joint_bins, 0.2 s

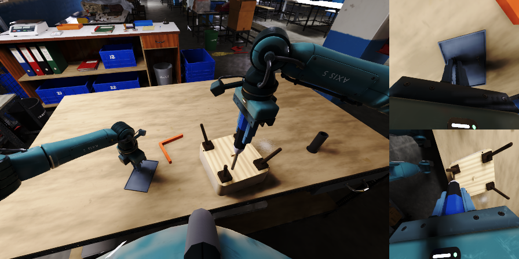R joints 90 35 -77 108 -86 102 -31, 420 -116 312, 0 1 -100, 97 24 0, 31. L joints 58 41 -81 78 -111 73 4, 497 262 22, 0 0 -100, -55 -83 0, 9. Torso joints 439. Base. Head 2 43. Camera 112 3 612, 73 3 -68, 4 -100 0

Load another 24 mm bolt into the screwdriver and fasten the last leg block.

128 128 128 128 128 128 128 1 127 127 128 126 127 126 127 45 128 128 128 128 128 128
